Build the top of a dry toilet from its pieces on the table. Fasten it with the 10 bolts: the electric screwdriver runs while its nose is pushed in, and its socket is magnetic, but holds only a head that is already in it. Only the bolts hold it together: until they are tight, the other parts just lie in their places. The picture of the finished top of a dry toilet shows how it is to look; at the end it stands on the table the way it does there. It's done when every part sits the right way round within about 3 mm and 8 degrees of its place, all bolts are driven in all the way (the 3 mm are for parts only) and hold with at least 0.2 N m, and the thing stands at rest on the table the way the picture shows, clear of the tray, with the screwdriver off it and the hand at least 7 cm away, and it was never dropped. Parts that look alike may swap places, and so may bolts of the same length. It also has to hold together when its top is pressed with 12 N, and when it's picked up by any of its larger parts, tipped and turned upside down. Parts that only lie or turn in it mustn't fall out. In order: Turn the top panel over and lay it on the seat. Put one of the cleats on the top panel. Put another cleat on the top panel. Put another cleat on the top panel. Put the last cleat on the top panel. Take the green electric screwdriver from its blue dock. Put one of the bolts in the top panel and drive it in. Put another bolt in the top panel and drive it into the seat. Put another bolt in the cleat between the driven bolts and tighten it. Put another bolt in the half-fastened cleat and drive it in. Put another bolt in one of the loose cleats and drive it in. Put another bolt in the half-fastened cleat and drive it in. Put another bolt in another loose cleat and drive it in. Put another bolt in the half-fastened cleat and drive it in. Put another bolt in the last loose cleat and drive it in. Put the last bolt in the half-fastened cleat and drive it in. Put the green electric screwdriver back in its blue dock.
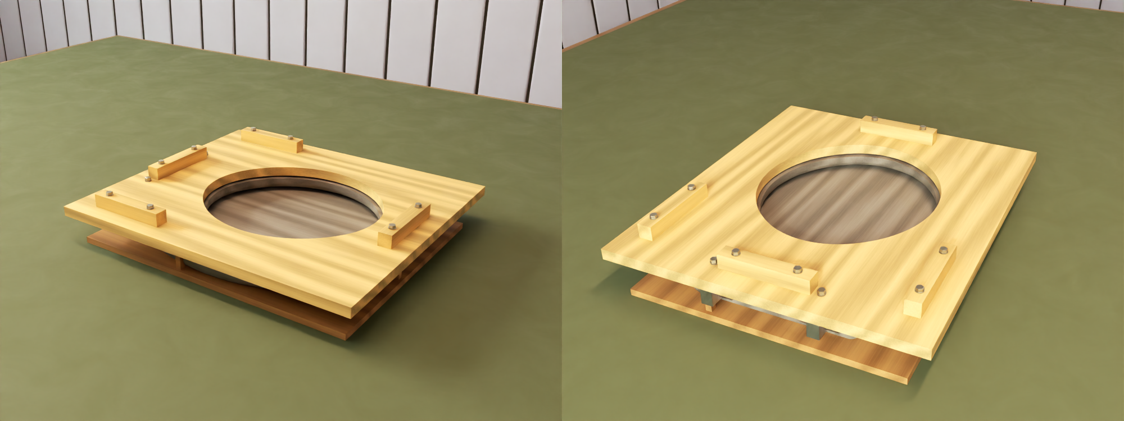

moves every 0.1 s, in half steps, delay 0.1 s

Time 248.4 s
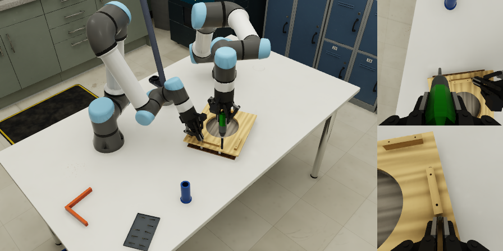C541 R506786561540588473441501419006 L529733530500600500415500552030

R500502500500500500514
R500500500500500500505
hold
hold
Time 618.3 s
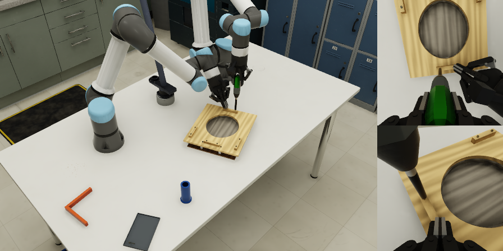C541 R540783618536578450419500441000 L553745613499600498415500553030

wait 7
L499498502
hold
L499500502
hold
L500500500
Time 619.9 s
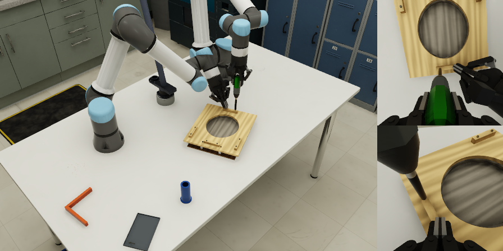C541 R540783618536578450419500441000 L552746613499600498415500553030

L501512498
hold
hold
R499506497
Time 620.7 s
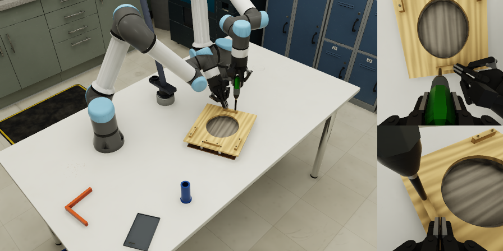C541 R540783618536579450419500441001 L552747613499600499415500553030

R501506498
R501504498
hold
hold
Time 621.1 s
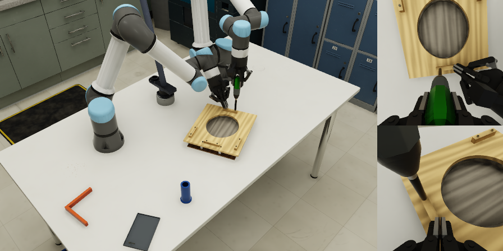C541 R540783618536579450419500441001 L552747613499600499415500553030

R500504500
hold
hold
hold
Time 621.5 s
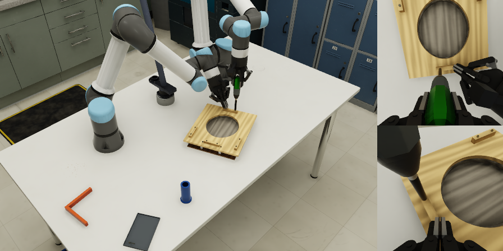C541 R540783618536579450419500441001 L552747613499600499415500553030

R500506500
R500504500
hold
hold
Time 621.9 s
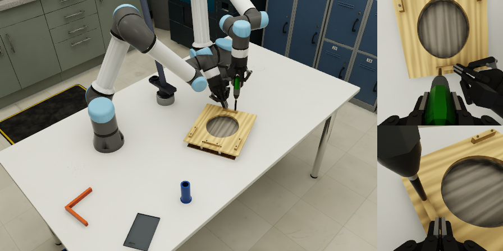C541 R540783618536578450419500441001 L552747613499600499415500553030

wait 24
L500506500
hold
R497498501
R495486504
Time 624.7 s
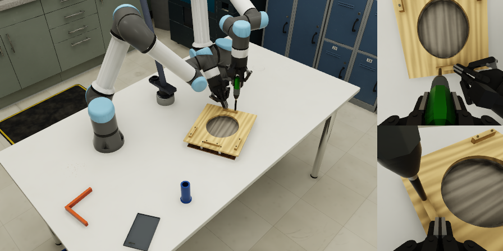C541 R540783618536578450419500441001 L552747613499600498415500553030

R493470505
R500500500 L500498500500500500500
hold
hold
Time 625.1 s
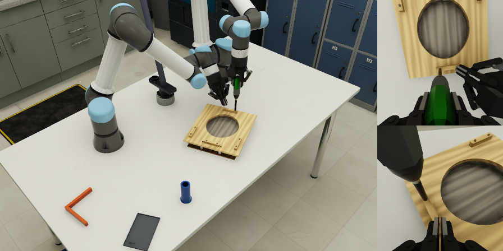C541 R539782618536579450419500441003 L552747613499600499415500552030

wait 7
L500502500
hold
hold
L499504502
hold
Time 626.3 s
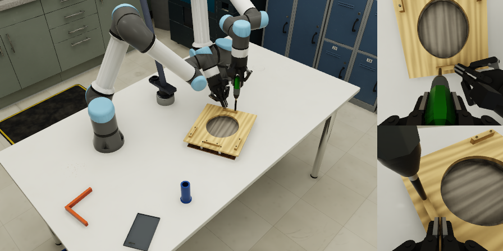C541 R539782618536579450419500441003 L552747613499600498415500552030

L499504502
L500504500
hold
L500504500
L500506500
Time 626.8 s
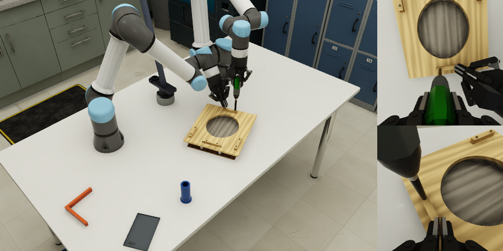C541 R539782618536579450419500441003 L552747613499600498415500552030

hold
hold
hold
hold
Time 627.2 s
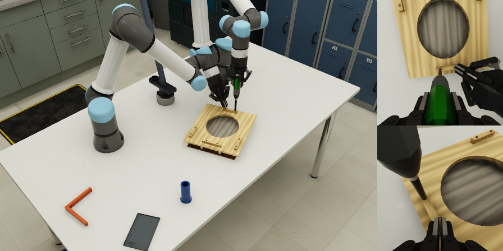C541 R539782618536579450419500441003 L552747613499600498415500552030

hold
hold
hold
L502504501
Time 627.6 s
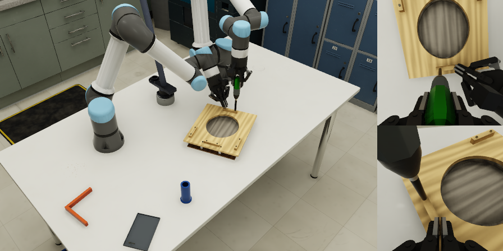C541 R539782618536579450419500441003 L552747613499600498415500552030

hold
L500504500
hold
L500506500
